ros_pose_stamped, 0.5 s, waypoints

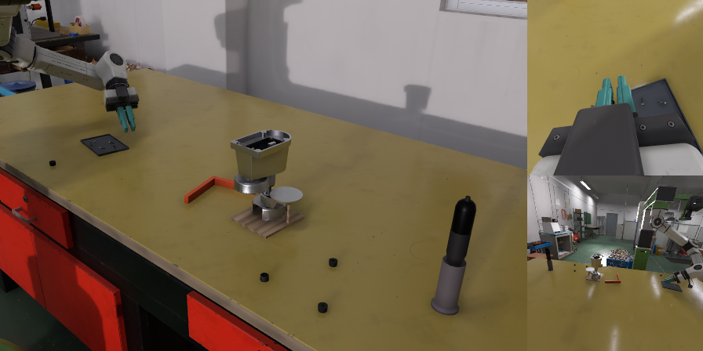R 655 88 832, -27 -71 -65, -94 35 1, 11. Base. Camera -140 -1159 1346, 68 60 -43, 67 -74 2
pose: {position: {x: 0.6546, y: 0.0875, z: 0.8318}, orientation: {x: 0.521, y: -0.745, z: 0.235, w: 0.344}}
gripper: {position: 0.0110}
base: {forward: 0.0000, left: 0.0000, turn_left: 0.000}

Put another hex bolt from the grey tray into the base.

pose: {position: {x: 0.6229, y: 0.1258, z: 0.7903}, orientation: {x: 0.500, y: -0.756, z: 0.231, w: 0.354}}
